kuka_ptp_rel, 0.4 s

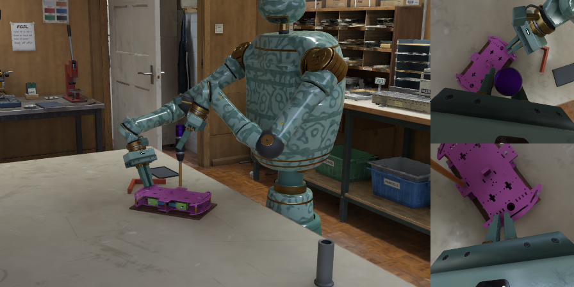R joints 55 18 -52 54 103 -96 125, 537 -121 64, -12 45 -88, 96 26 0, 10. L joints 43 2 -55 109 64 -130 85, 446 -48 212, 44 -21 -87, -42 -91 1, 31. Torso joints 365. Base. Camera 1194 1558 626, -47 -85 -23, -88 48 1

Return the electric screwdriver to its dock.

R: GRIP(10.0)
L: PTP_REL {A1 0.80, A2 -1.28, A3 1.55, A4 0.99, A5 3.55, A6 -4.95, A7 2.60}
L: GRIP(0.0)
